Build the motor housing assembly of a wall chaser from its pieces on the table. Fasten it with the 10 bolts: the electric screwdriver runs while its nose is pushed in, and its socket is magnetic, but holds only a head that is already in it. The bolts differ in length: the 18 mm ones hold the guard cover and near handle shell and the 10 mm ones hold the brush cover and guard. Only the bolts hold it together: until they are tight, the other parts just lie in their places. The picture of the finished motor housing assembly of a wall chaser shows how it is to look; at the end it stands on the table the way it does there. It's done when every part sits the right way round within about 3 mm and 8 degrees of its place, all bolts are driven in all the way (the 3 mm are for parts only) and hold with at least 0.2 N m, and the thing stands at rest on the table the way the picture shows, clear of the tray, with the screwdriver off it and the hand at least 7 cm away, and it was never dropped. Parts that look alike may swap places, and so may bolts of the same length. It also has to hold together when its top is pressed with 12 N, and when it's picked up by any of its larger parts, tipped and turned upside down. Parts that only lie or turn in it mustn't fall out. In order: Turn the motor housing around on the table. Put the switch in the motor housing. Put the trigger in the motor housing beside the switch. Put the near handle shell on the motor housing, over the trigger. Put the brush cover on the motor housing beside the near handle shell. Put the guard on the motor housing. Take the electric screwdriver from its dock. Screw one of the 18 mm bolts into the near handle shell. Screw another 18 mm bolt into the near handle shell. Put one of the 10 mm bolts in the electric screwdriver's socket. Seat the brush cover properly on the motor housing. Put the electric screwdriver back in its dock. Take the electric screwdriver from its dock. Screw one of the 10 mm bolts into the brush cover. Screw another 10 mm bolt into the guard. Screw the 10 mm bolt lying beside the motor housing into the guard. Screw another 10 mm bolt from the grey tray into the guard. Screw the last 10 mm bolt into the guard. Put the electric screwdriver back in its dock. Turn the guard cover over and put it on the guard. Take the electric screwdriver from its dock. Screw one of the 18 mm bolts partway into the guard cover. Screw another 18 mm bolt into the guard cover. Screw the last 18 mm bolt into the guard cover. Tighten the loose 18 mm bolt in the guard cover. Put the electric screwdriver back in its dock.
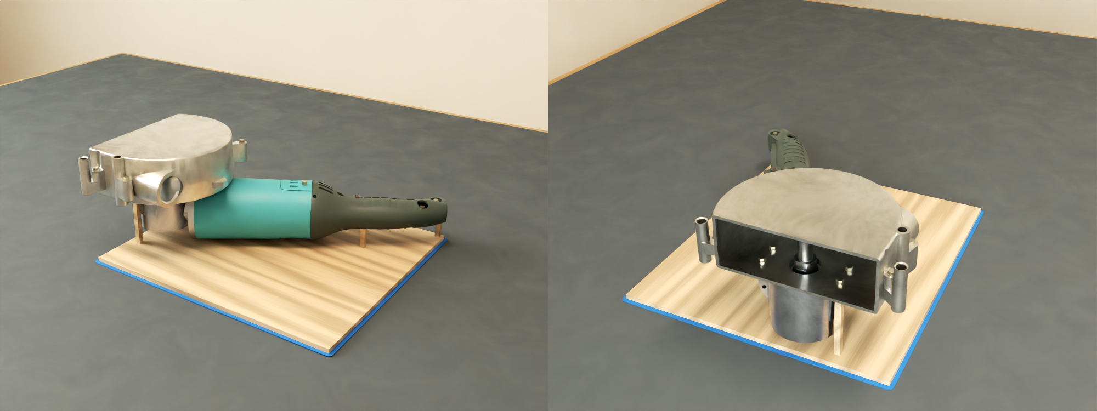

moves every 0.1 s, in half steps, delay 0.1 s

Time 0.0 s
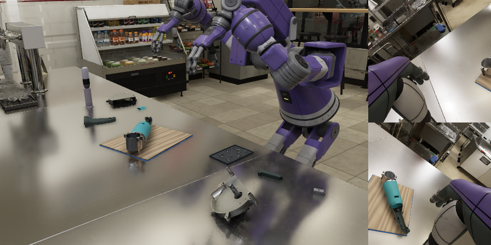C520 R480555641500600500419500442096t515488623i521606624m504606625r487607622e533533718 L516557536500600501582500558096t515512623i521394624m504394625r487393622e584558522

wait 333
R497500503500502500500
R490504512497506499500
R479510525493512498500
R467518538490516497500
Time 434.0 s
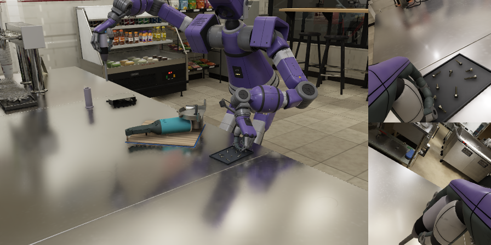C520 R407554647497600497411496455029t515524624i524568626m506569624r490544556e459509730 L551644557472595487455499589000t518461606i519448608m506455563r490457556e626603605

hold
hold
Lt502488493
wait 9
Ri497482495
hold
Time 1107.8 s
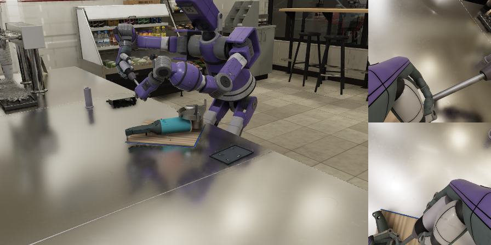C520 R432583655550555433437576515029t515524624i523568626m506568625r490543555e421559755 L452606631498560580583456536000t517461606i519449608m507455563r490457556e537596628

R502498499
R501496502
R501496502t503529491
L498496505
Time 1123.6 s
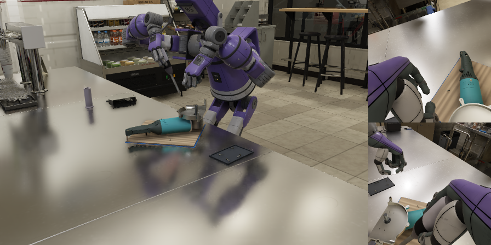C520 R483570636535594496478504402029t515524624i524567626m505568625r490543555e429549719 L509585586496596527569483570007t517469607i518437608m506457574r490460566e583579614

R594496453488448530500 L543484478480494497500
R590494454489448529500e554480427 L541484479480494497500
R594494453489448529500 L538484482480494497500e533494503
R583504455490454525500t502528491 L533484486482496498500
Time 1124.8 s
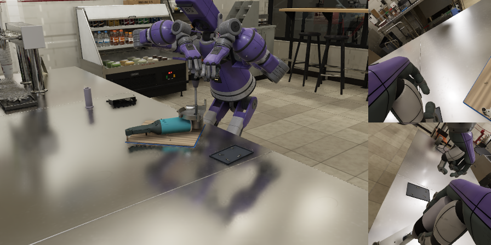C520 R511581621504600496535494406029t515523624i524567625m505568625r490543555e445550695 L525579578499600501563500578007t517469607i518437608m506457574r490460566e596577616

L500500500
hold
hold
hold
hold
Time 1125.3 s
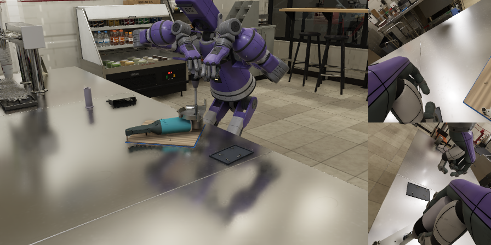C520 R511581621505600496534494406029t515523624i524567625m505568625r490543555e445550696 L525579578499600501563500578007t517469607i518437608m506457574r490460566e596577616

hold
hold
hold
hold
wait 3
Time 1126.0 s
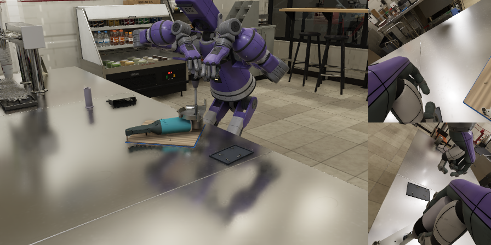C520 R511581621504600496534494406029t515523624i524567625m505568625r490543555e445550696 L525579578499600501563500578007t517469607i518437608m506457574r490460566e596577616

hold
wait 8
Rm501486494
hold
hold
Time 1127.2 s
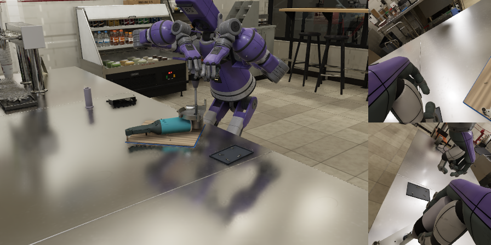C520 R511581621504600496534494406029t515523624i524567625m506568625r490543555e445550696 L525579578499600501563500578007t517469607i518437608m506457574r490460566e596577616

hold
hold
hold
hold
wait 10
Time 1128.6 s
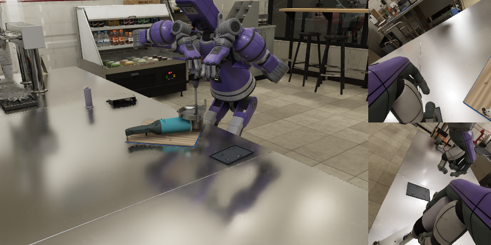C520 R511581621504600496534494406029t515523624i524567625m507568625r490543555e445550696 L525579578499600501563500578007t517469607i518437608m506457574r490460566e596577616

hold
Rt503529491
hold
hold
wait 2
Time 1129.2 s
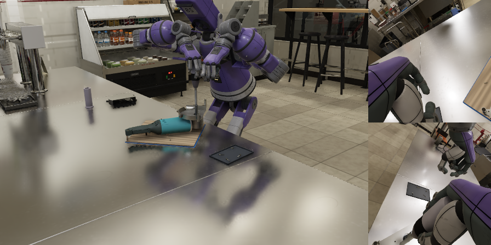C520 R511581621504600496534494406029t515523624i524567625m507567625r490543555e445550696 L525579578499600501563500578007t517469607i518437608m506457574r490460566e596577616

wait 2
R499502503
R498504505
R498504505
R499502503
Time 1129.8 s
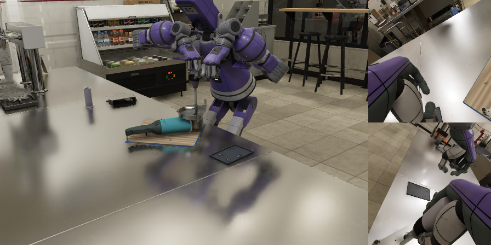C520 R510582622504600496534494406029t515523624i524567625m507567625r490543555e445550696 L525579578499600501563500578007t517469607i518437608m506457574r490460566e596577616

hold
R501500502
hold
Rt504530491
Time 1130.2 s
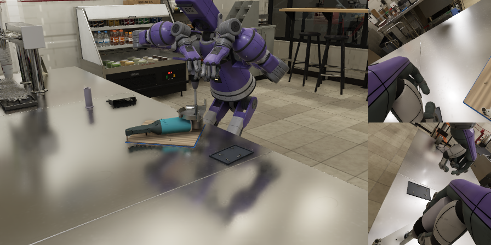C520 R510583622504600496534494406029t515523624i524567625m507567625r490543555e444551696 L525579578499600501563500578007t517469607i518437608m506457574r490460566e596577616

hold
hold
Rm499487495
hold
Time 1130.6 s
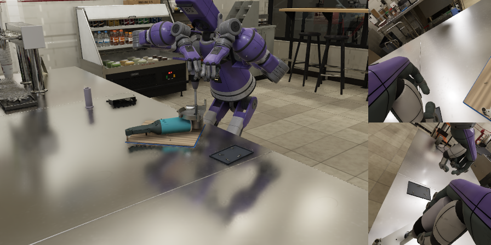C520 R510583622504600496534494406029t516523625i524567625m507567625r490543555e444551696 L525579578499600501563500578007t517469607i518437608m506457574r490460566e596577616

Rt502530490
hold
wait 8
R499496503
R499496504
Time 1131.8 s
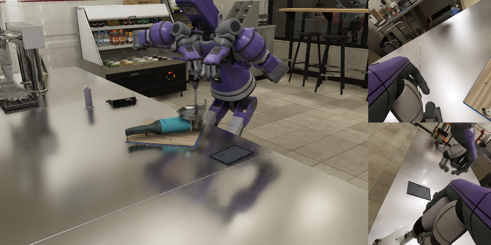C520 R510583622504600496534494406029t516523625i524567625m506567625r490543555e444551696 L525579578499600501563500578007t517469607i518437608m506457574r490460566e596577616

R499498504
hold
hold
R500500500i498483494
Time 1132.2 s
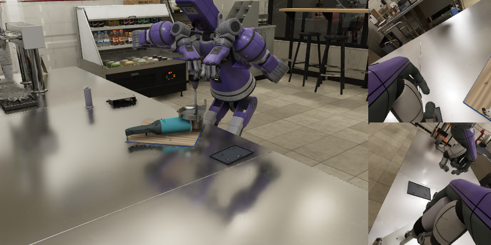C520 R510583623504600496534494406029t516523625i524567625m506567625r490543555e444551697 L525579578499600501563500578007t517469607i518437608m506457574r490460566e596577616

hold
R500502500t502530490
R501502502
R500498500
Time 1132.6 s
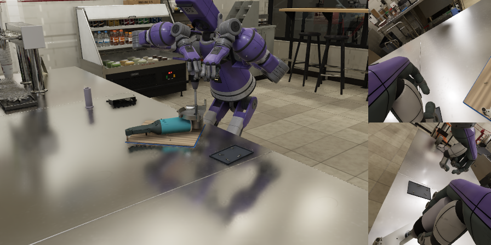C520 R510583623505600496534494406029t515523625i525566625m507567625r490543555e444551697 L525579578499600501563500578007t517469607i518437608m506457574r490460566e596577616

R500498500
hold
hold
hold
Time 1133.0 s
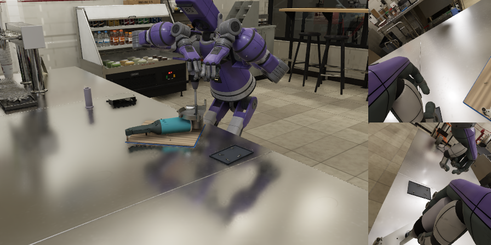C520 R510583623504600496534494406029t515523625i525566625m507567625r490543555e444551697 L525579578499600501563500578007t517469607i518437608m506457574r490460566e596577616

Rt503530490
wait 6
Rt504530490
hold
hold
hold
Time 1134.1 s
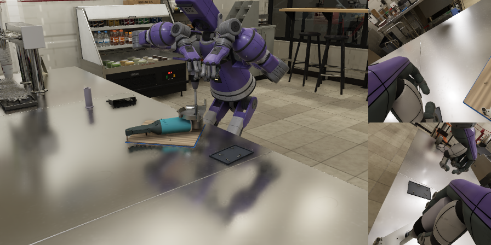C520 R510583623504600496534494406029t516523625i525566625m507567625r490543555e444551697 L525579578499600501563500578007t517469607i518437608m506457574r490460566e596577616

hold
hold
hold
hold
hold
hold
hold
Rm499488496
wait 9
Rt503530490
hold
hold
hold
hold
hold
hold
hold
Rt502531490
hold
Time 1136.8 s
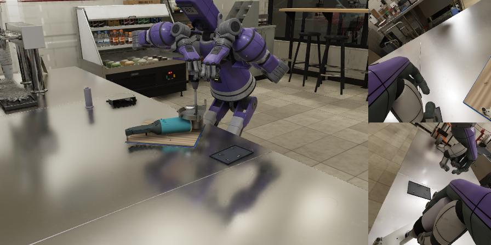C520 R510583623504600496534494406029t516523625i525566625m506567625r490543555e444551697 L525579578499600501563500578007t517469607i518437608m506457574r490460566e596577616

hold
hold
hold
Ri496484495
hold
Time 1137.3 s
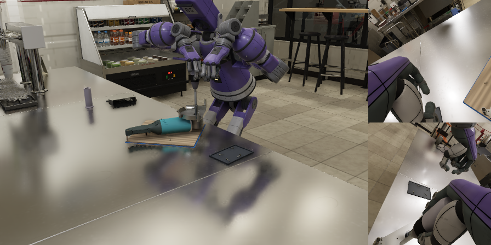C520 R510583623504600496534494406029t515523625i525566625m506567625r490543555e444551697 L525579578499600501563500578007t517469607i518437608m506457574r490460566e596577616

R501498502
Rt503530490
hold
hold
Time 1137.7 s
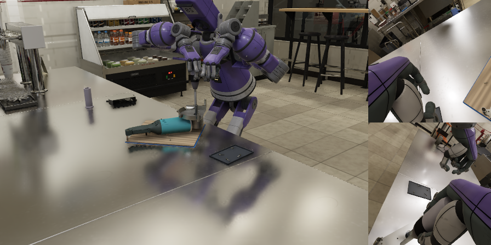C520 R510583623505600496534494406029t515523625i523567625m505567625r490543555e444551697 L525579578499600501563500578007t517469607i518437608m506457574r490460566e596577616

R498498501
hold
R499500503
R499500503
R498500501t502530490
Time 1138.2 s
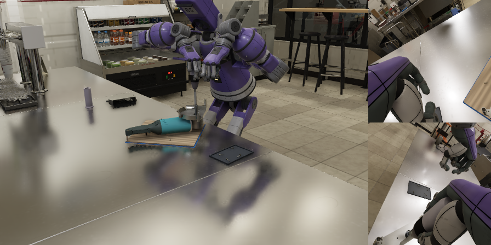C520 R510584623505600496534494406029t515523625i523567625m505567625r490543555e444551697 L525579578499600501563500578007t517469607i518437608m506457574r490460566e596577616

R497498499
R497498497
R501498497
R504500499
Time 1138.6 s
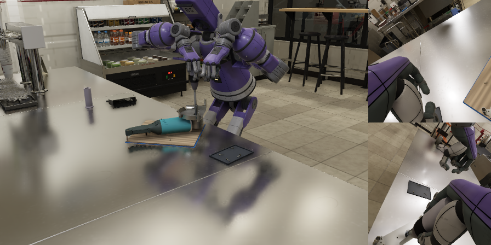C520 R510584623505600496534494406029t515523625i523567625m505567625r490543555e444552697 L525579578499600501563500578007t517469607i518437608m506457574r490460566e596577616

R504500501
R503500503
hold
R499498504
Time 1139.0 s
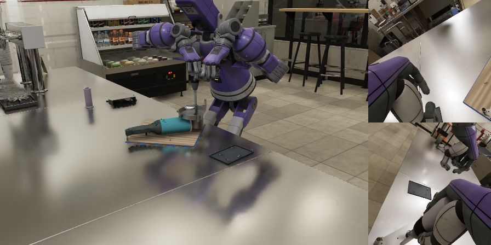C520 R510584623505600496534494406029t515523625i523567625m505567625r490543555e444552697 L525579578499600501563500578007t517469607i518437608m506457574r490460566e596577616

hold
R497500503t502530490
R496500501
R496500499t501530490
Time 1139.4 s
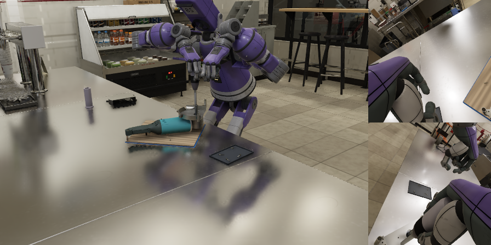C520 R510585624505600495534494406029t515523625i523567625m505567625r490543555e443552697 L525579578499600501563500578007t517469607i518437608m506457574r490460566e596577616

R499500498
hold
R502500499i499484495
hold
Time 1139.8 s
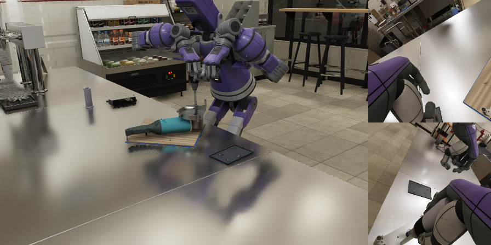C520 R510585623505600495534494406029t515523625i523567625m505567625r490543555e443552697 L525579578499600501563500578007t517469607i518437608m506457574r490460566e596577616

hold
hold
hold
hold
Re524626466
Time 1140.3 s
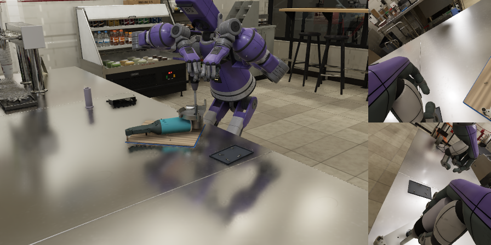C520 R510585623505600496534494406029t514523625i524567625m506567625r490543555e443552697 L525579578499600501563500578007t517469607i518437608m506457574r490460566e596577616

Rt503530490
hold
hold
Ri497484495
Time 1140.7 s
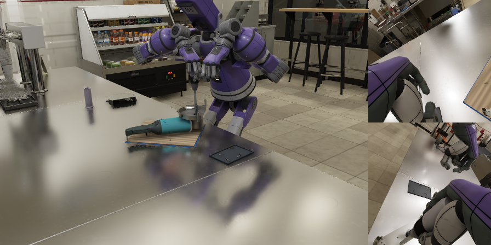C520 R510585623505600495534494406029t514523625i524567625m506567625r490543555e446568693 L525579577499600501563500578007t517469607i518437608m506457574r490460566e596576616

hold
hold
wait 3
Rt504530490
hold
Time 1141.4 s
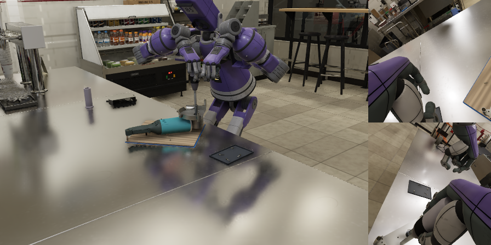C520 R510585623505600495534494406029t514523625i524567625m506567625r490543555e446568693 L525579578499600501563500578007t517469607i518437608m506457574r490460566e596576616

hold
hold
hold
hold
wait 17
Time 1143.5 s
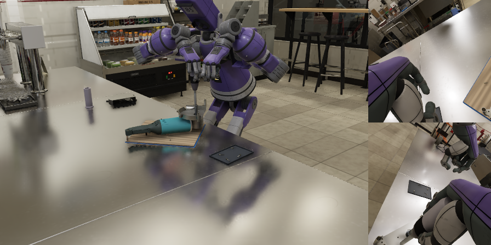C520 R510585623505600495534494406029t515523625i524567625m506567625r490543555e446568693 L525579578499600501563500578007t517469607i518437608m506457574r490460566e596576616

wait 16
R500504500
R503506501
R501508502
R500508500m501487495
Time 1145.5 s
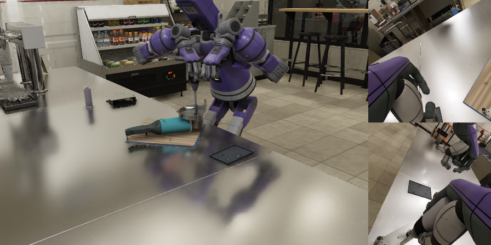C520 R510585623505600495534494406029t515523625i524567625m506567625r490543555e446568693 L525579578499600501563500578007t517469607i518437608m506457574r490460566e596576616

R500508500
R500510500
hold
Rt504530490m499488496
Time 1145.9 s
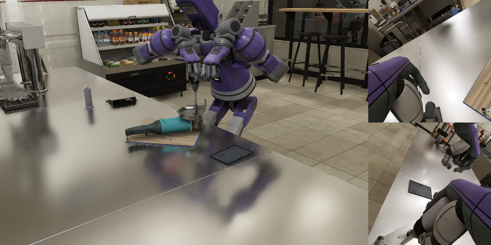C520 R510586623505600495534494406029t515523625i524567625m507567625r490543555e446569693 L525579578499600501563500578007t517469607i518437608m506457574r490460566e596576616

R500510500
hold
hold
R497510499
